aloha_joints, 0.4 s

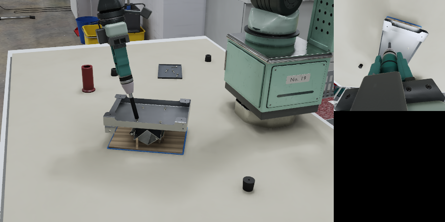R joints -17 40 -19 99 28 55 -17, 472 38 214, -14 18 -97, -2 -98 -18, 35. Camera 674 1009 591, -28 -85 -45, -95 31 2
[-0.291, 0.697, -0.332, 1.722, 0.491, 0.960, -0.304, 0.38]

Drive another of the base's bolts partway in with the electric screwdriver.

[-0.286, 0.707, -0.326, 1.729, 0.496, 0.945, -0.312, 0.00]
